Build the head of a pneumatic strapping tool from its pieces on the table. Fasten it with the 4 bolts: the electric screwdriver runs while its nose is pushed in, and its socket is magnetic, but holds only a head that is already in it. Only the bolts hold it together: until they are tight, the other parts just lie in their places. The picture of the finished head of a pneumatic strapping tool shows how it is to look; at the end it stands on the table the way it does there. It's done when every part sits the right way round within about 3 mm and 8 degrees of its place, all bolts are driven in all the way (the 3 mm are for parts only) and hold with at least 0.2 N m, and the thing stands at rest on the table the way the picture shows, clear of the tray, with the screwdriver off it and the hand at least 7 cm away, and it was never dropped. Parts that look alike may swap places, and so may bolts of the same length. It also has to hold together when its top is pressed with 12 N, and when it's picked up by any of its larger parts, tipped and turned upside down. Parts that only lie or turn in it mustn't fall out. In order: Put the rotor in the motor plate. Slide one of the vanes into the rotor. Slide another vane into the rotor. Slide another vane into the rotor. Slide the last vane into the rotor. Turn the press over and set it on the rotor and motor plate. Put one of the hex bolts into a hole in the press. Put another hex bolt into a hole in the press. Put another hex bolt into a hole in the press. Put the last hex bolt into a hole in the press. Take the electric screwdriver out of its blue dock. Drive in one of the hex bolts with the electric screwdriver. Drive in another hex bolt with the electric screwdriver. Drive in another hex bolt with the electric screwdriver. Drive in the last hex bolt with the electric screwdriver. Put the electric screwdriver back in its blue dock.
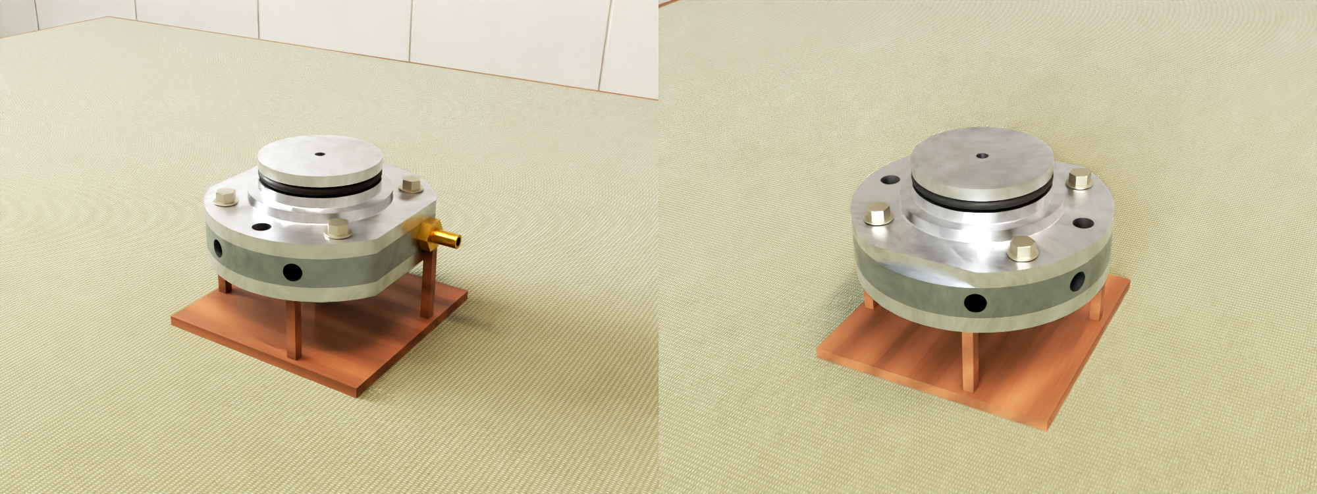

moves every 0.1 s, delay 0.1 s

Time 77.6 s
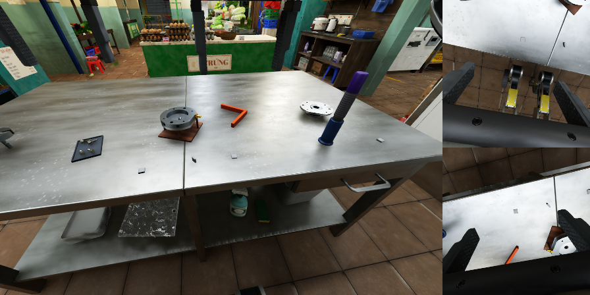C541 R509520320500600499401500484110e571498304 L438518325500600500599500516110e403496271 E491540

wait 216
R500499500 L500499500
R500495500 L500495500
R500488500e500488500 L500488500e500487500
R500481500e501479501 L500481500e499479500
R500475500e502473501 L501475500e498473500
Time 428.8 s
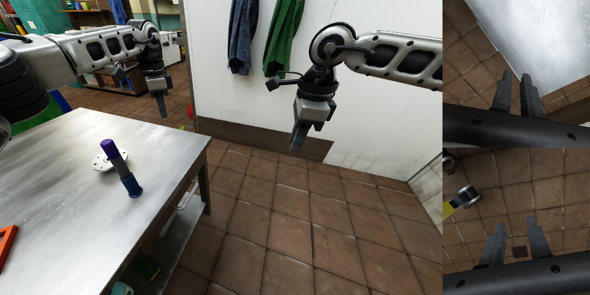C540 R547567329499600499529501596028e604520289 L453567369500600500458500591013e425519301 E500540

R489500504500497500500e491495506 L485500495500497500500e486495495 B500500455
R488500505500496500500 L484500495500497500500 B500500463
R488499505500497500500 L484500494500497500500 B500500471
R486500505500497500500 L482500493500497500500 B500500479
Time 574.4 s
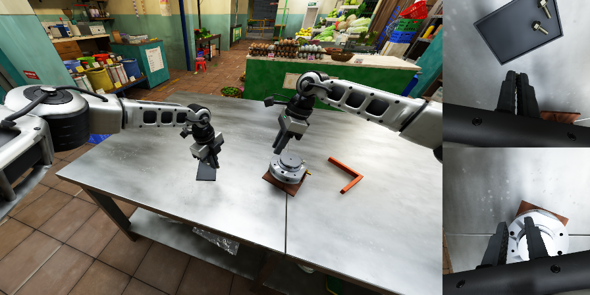C540 R543589351475597495515510598025e597539294 L496611354524597503559483579005e434533305 E500540

R457493498495509512500 L525475492493476479500
R467499499495508511500 L524477493492477479500e483497495
R479504499496506508500e496505502 L524481493490478478500
R490505499497504505500 L522485495488479478500
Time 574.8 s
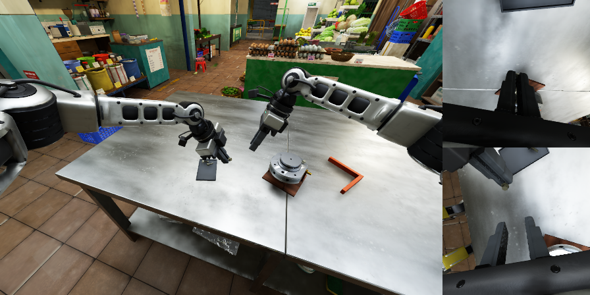C540 R525584350457590492526521594025e592541297 L507599350551586508521479596005e426530303 E500540

R496502500 L519491497488482480500
L515499499489485483500
L511502500492489487500
L506502501495494491500
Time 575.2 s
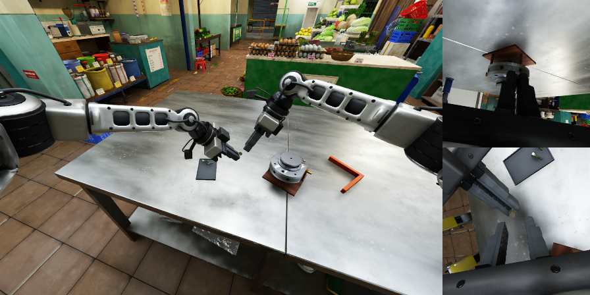C540 R522586350453588491529524593025e591541298 L515595349571570512489495599005e421535302 E500540

L503501501498497496500
hold
hold
hold
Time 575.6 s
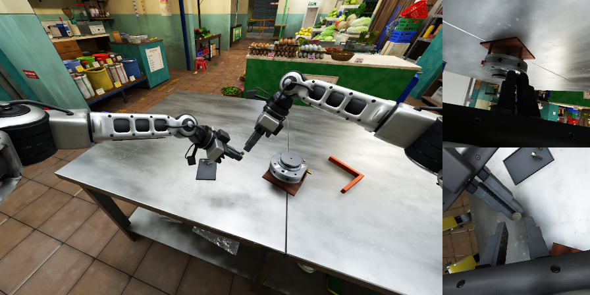C540 R522586350453588491529524593025e591541298 L517595349576564514482500598005e420538302 E500540

hold
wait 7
R500501500500500500503
R499502500
R497505500500501501492
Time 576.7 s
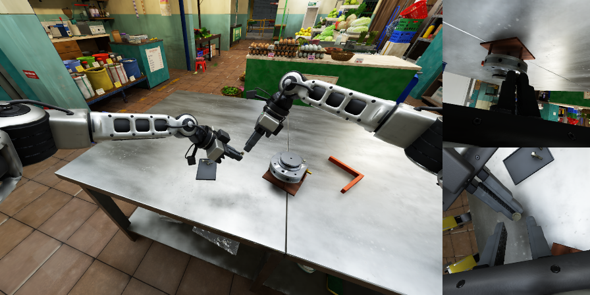C540 R522586350453588491529524593028e591541298 L517595349575564513482500598005e420538302 E500540

R495507500
R495509500500501501492
R494509500
R495509499499501500500
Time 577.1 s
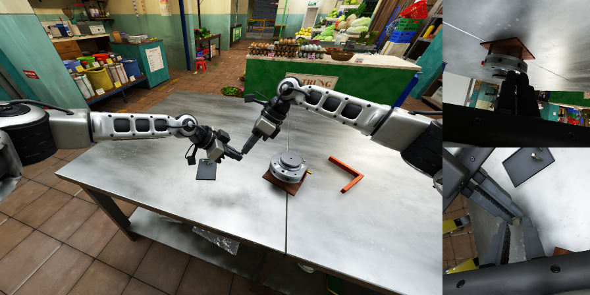C540 R520589350452587492530525592019e591543298 L517595349575564513482500598005e420538302 E500540

R497506499
R499503499
hold
hold
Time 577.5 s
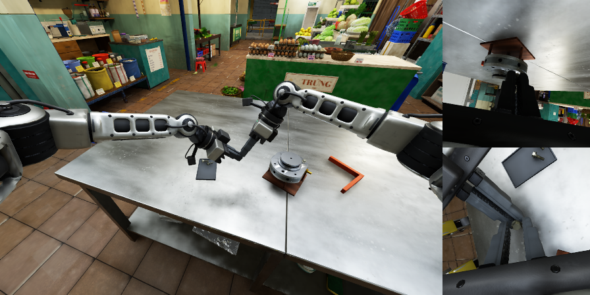C540 R519591349452587492530525592019e590544298 L517595349575564513482500598005e420538302 E500540

R500500500500500500481
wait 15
L500500500
hold
hold
hold
hold
hold
hold
L500500500500500500519
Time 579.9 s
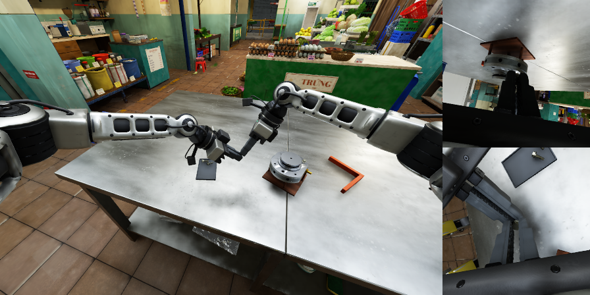C540 R519591349452587492530525592009e590544298 L517595349575564513482500598005e420538302 E500540

hold
hold
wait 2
R501498500 L498499499
R502496501 L494497498
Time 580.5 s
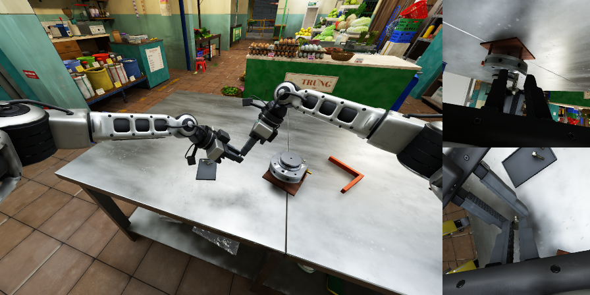C540 R519591349452587492530525592009e590544298 L517595349575564513482500598024e420538302 E500540

R509495503499504498500 L486494497499500503500
R517495506497509495500 L478492494499500507500
R529499511494516491500 L469491491498500513500
R540504515492523488500 L460492489496500519500
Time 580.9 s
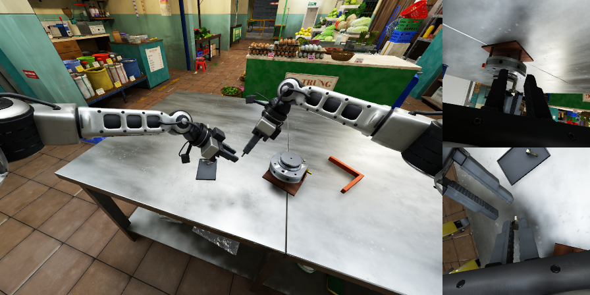C540 R523589351455589493537526589009e591542297 L511593348572568513482500598024e416534300 E500540

R547507518491529485500 L455492487495500524500
R550507519492533483500 L452493485495500527500
R550508519493534483500 L450493484495500529500e504460491
R549510519495534483500 L449492483494500529500
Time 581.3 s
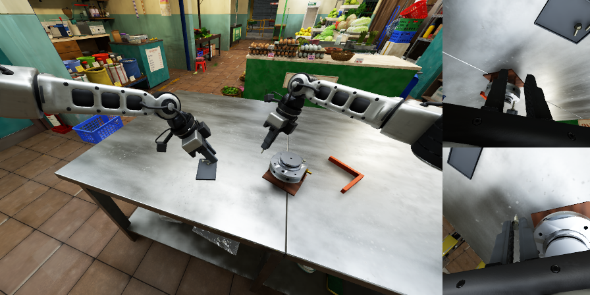C540 R542592358472596496574524563009e592538297 L493590342546588508482500598024e413517297 E500540

R541511516497532484500 L454492485495500527500
R532510513499529486500 L460493487495500523500
R521509509500522490500 L471495490496501517500
R511507505501514494500 L483497494498501510500
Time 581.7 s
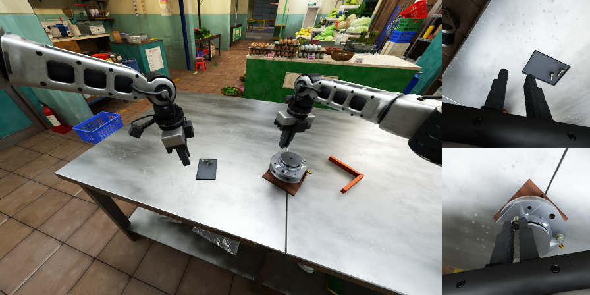C540 R560596365493600499598507519009e590536299 L473586336510599502482500598024e415505293 E500540

R504504502501507497500 L493498497499500505500
hold
L499500500
hold
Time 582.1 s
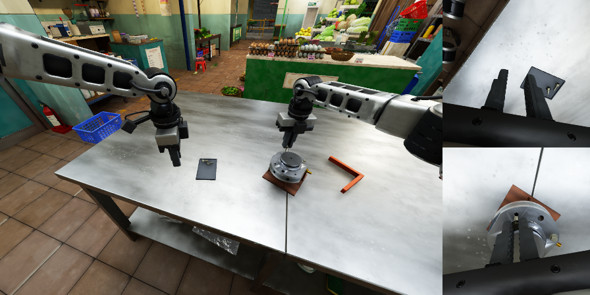C540 R563598366499600500600501506009e589537299 L469585334501600500482500598024e416503293 E500540

hold
hold
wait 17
R500501500499500499500
R500502500498500499500
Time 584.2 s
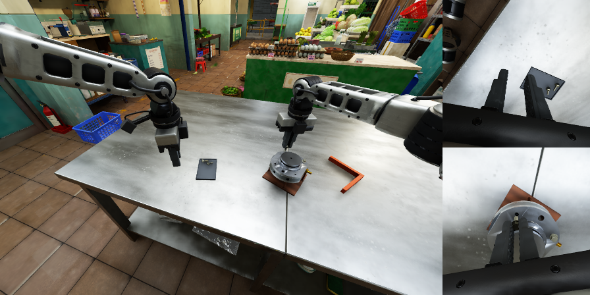C540 R562598366499600500600501506009e589537299 L468585334501600500482501598024e416503293 E500540

R500504500498500500500
R500505500498500500500
R500505500
R500504501
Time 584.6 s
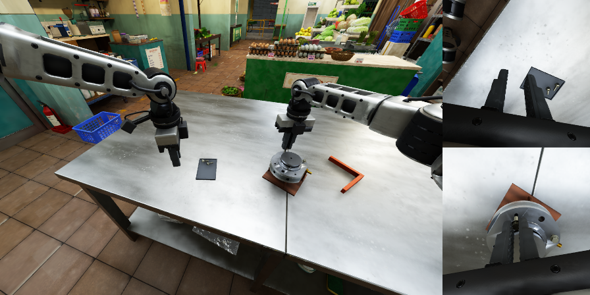C540 R562600366500600497600500506009e587537300 L468585334501600500482501598024e416503293 E500540

hold
R500501500
R500501500
hold
R500502500
R500503500
R500504500
R500506500
R500508500
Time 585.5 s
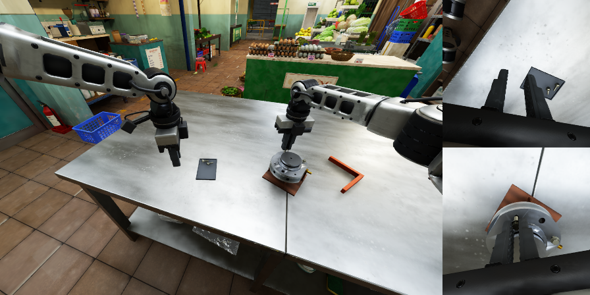C540 R563600367500600497600500506009e586538301 L468585334501600500482500598024e416503293 E500540

R500510500
R500501500
hold
hold
hold
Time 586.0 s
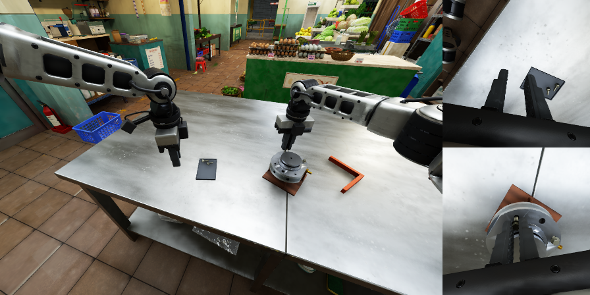C540 R562601367500600497600500506009e586538300 L468585334501600499482501598024e416503293 E500540

hold
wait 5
R501500500
hold
hold
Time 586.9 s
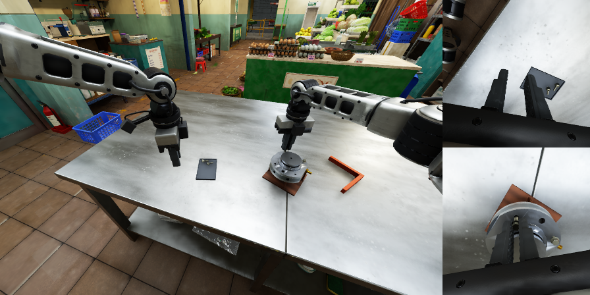C540 R563601367500600497600500506009e586538300 L468585334501600500482501598024e416503293 E500540

R500501501
hold
R500502500
R500504500
R501505499
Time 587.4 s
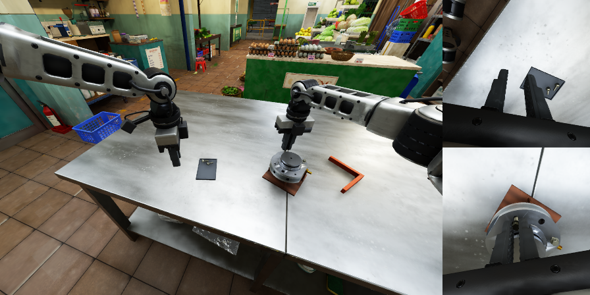C540 R563601367500600497600500506009e586538301 L468585334501600500482501598024e416503293 E500540

R501505499
R501505499
R501506499
R500505499
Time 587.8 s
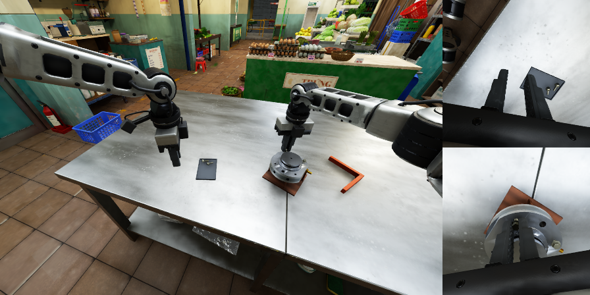C540 R563603367500600498600500506009e586539300 L468585334501600499482501598024e416503293 E500540

R500504499
hold
hold
hold
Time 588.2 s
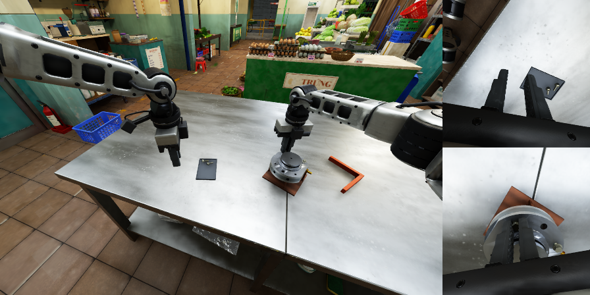C540 R563604367500600498600500506009e586540300 L468585334501600500482501598024e416503293 E500540

hold
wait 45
R500501500500500500515
R500501500500500500510
hold
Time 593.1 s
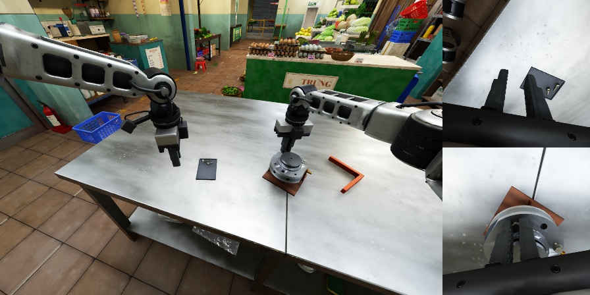C540 R563605367500600497600500506023e586540300 L468585334501600500482501598024e416503293 E500540

R500498500
R500494500
R500488500
R499481500
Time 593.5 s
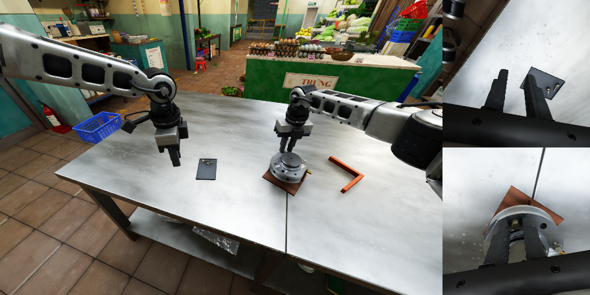C540 R563604367500600498600500506019e586540300 L468585334501600499482501598024e416503293 E500540

R499478501501500500500
R499478501
R500483501501500500500
R500488501
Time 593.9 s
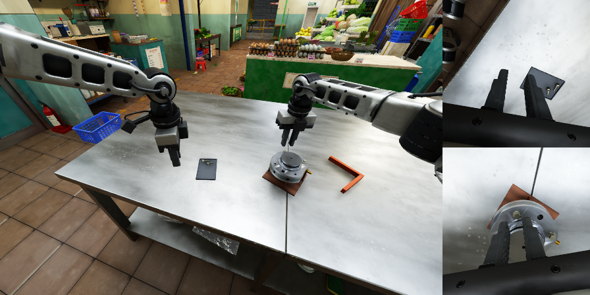C540 R562595367500600499600500506019e587536300 L468585334501600500482501598024e416503293 E500540

R501494500
R500498500
R500500500
hold
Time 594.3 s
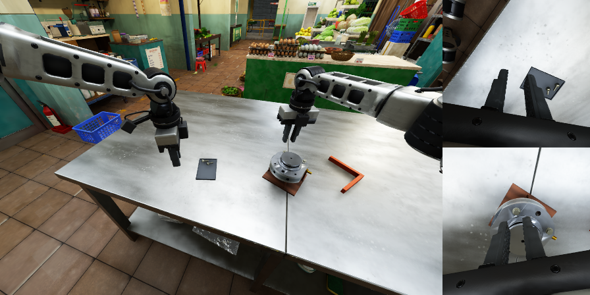C540 R563592367500600499600500506019e588534300 L468585334501600500482501598024e416503293 E500540

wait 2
R501500499 L501500500 B500500496
R507500497500501500500 L506500502500501500500 B500500483
R519500492500504500500 L515500504500504500500 B500500466
R530501487500506500500 L524500505500506500500 B500500451
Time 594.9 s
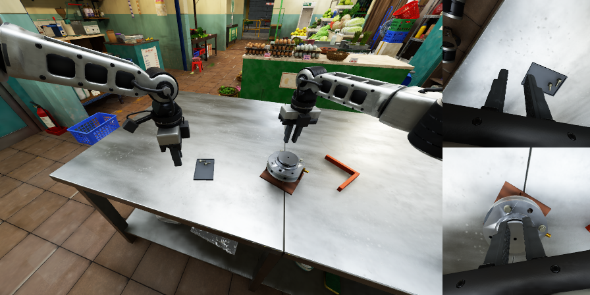C540 R565592366500600499600500505019e588534300 L470585335501600500483501599024e416503292 E500540

R533501485500506500500 L527500505500506500500 B500500440
R528500486500506501500 L523500504500506500500 B500500435
R519499490500504501500 L516500503500504500500 B500500436
R507500495 B500500442
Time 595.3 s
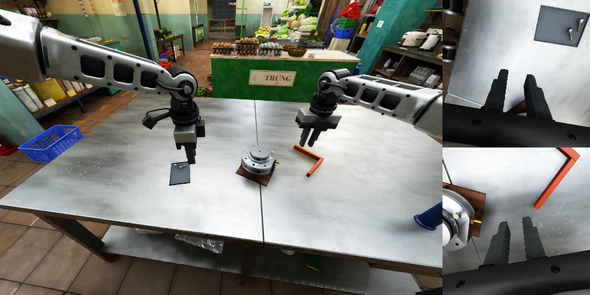C540 R577592360499600500600501496019e598534295 L480585337501600499492501600024e423505295 E500540

R495500502500499499500 L496500499500499500500 B500500453
R483500508500497499500 L486500497500497500500 B500500468
R473500514500495500500 L477500496501495500500 B500500486
R467500516500493500500 L472500495501493500500
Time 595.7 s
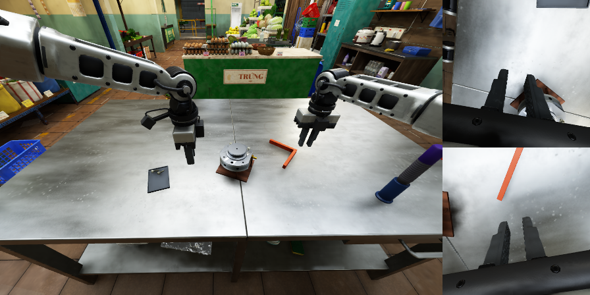C540 R574592362500600500600500498019e598534294 L477585336500600499490501599024e423505296 E500540

R469500514500494500500 L475500495500494499500
R480500508500496500500 L485500496499496499500e489496493
R492500504 L494500498
L499499499500500501500
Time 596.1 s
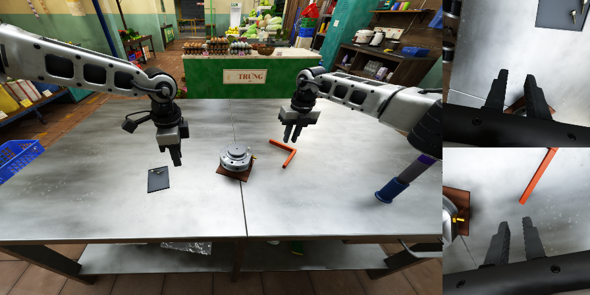C540 R563592367500600499600501506019e589534299 L469585334501600499482501598024e416503293 E500540

L499500500
R499500500
R499500500 L499500500
hold
R500500500 L500500500
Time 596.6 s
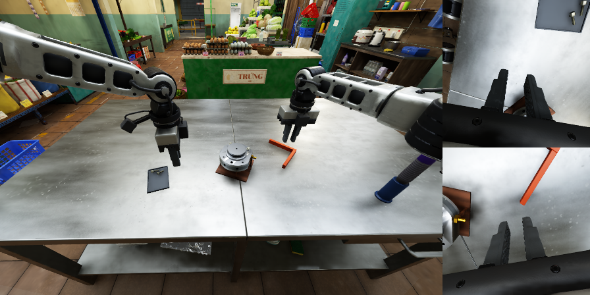C540 R563592367499600500600501506019e588534300 L468585334500600499483501598024e416503293 E500540

hold
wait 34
L500501500500500500504
L497503503500498500500
L493507506500496500500e494510502
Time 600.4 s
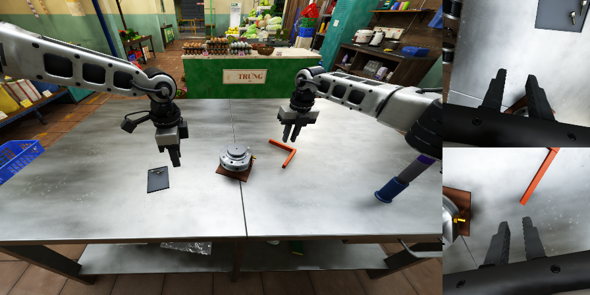C540 R563592367499600500600501506019e588534300 L468585334500600499482501598028e416503293 E500540

L486514511500493500500e489520504
L479521517500489500506
L474526522500486500500
L472529525500485500505e494525505
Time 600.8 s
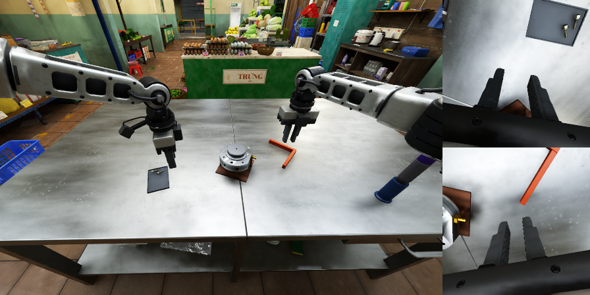C540 R563592367499600500600501506019e588534300 L461592340501600499470501595034e413510294 E500540

L471530525500484500500
L470530525501484500504
L472530523501484501500e497529504
L475530521501485501500
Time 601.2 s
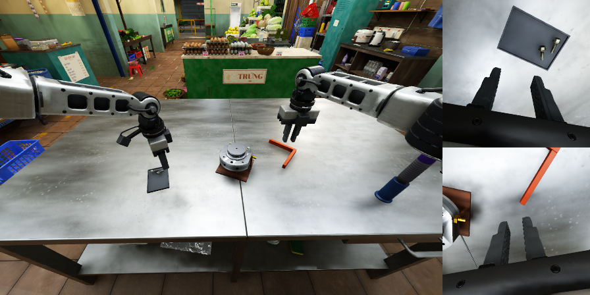C540 R563592367499600500600501506019e588534300 L449605351501600500448501585043e411520296 E500540

L481527516501486500500
L488521511501489500500
L494514506500492500500
L498508503500496500504
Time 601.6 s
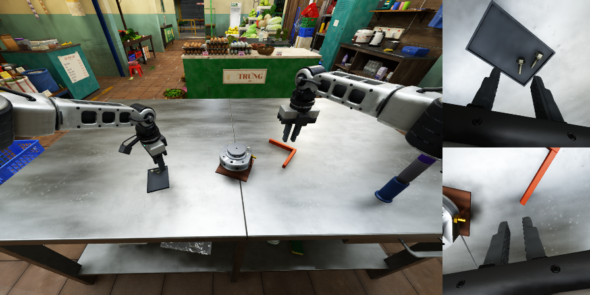C540 R563591367499600500600501506019e588534300 L441616357500600500433500574043e412530298 E500540

hold
L501501500501499500497
hold
L500500500500500500500
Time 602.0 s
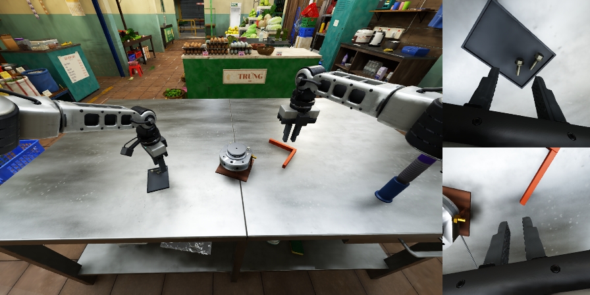C540 R563591367499600500600501506019e588534300 L442617357501600500430500572047e413531299 E500540

hold
hold
hold
hold
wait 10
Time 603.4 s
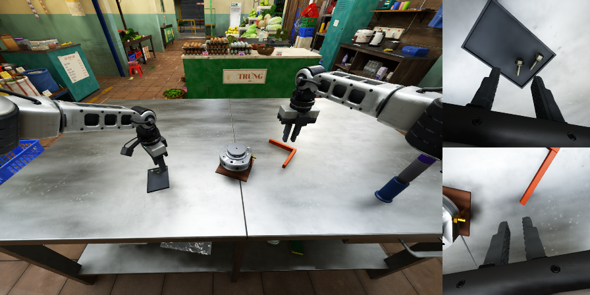C540 R563591367499600500600501506019e588534300 L441617357501600500431500572044e413531299 E500540

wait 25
L500500500500500500493
L499501500500499500500
L499502500500497500480
L499504500500496501500
L499505501500495501489
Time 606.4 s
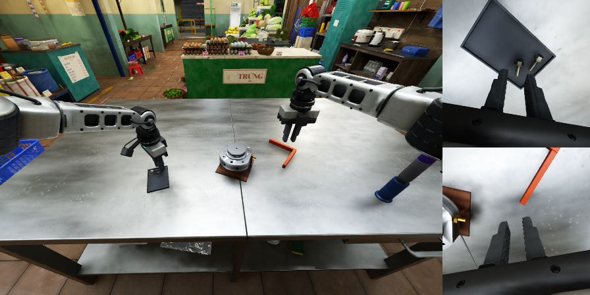C540 R563591367499600500600501506019e588534300 L441618357501600500429500570024e413532298 E500540

L500506502500495500500
L500506502500496500500
L500505501500497500500
L499505500
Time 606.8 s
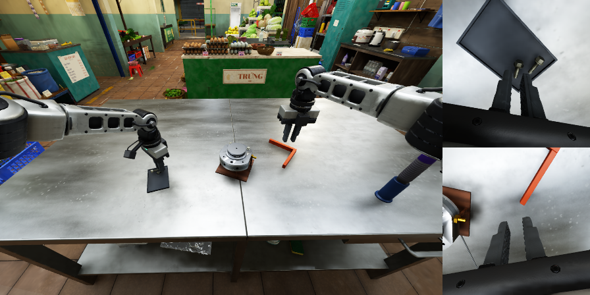C540 R563591367499600500600501506019e588534300 L441620358500600500424500565013e414533299 E500540

L499505499
L500506500500500500503
L500506500
L500505500500500500496
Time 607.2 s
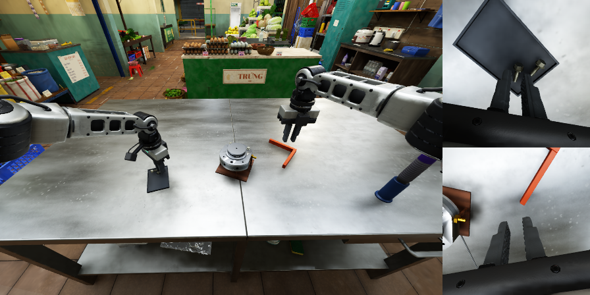C540 R563591367499600500600501506019e588534300 L441622358500600500424500565016e414534299 E500540

L500503500
L500504500
hold
L500501500
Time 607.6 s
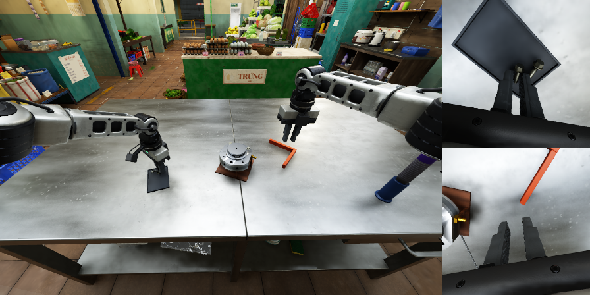C540 R563591367499600500600501506019e588534300 L441624358500600500424500565011e415535300 E500540

L500498500
hold
hold
hold
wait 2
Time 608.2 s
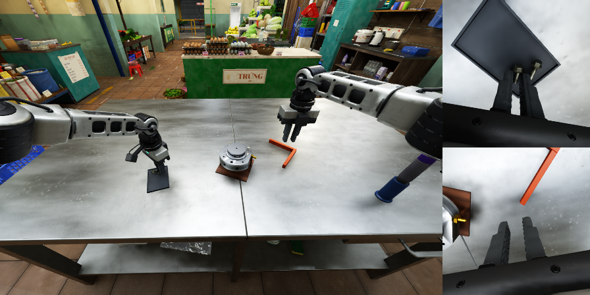C540 R563591367499600500600501506019e588534300 L441623358500600500424500565011e415535299 E500540

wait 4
L500500500500500500533
L500499500
hold
L498501502
hold
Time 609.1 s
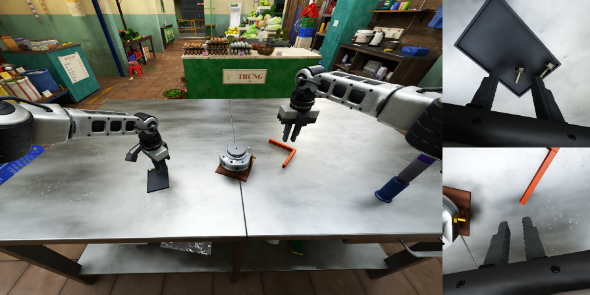C540 R563591367499600500600501506019e588534300 L441623358500600500424500565044e414535299 E500540

hold
hold
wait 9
L500500500
hold
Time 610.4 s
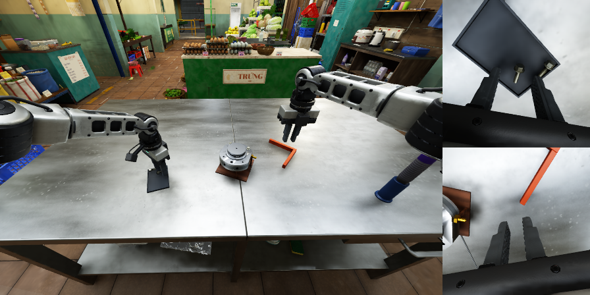C540 R563591367499600500600501506019e588534300 L441623358500600500424500565044e414535299 E500540

hold
L500501501
L500503501
L500504500
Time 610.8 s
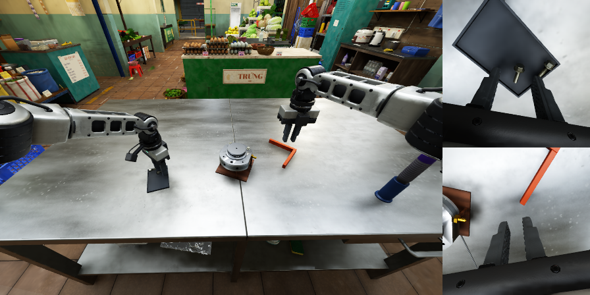C540 R563591367499600500600501506019e588534300 L441623358500600500424500565044e415535299 E500540

L500505500
hold
L500501500500500500500
hold
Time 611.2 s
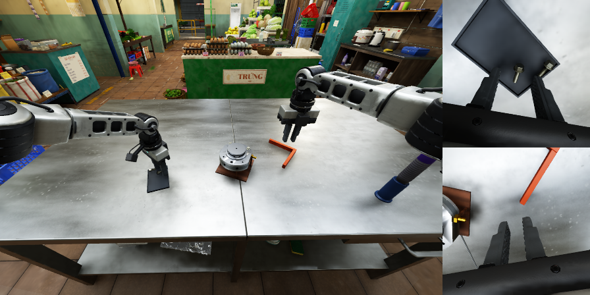C540 R563591367499600500600501506019e588534300 L441623358499600500424499564044e415535300 E500540

hold
hold
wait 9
L500499500
L500497500500500499500
